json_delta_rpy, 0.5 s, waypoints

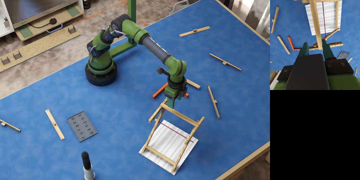R 482 85 257, 3 2 -100, 34 -94 0, 44. Camera 1139 -574 1605, -48 33 -81, 57 82 0

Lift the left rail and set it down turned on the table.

{"arm": {"position": {"x": 42.0, "y": -0.6, "z": -20.9}, "rotation": {"roll": -0.7, "pitch": 1.2, "yaw": 0.5}}}
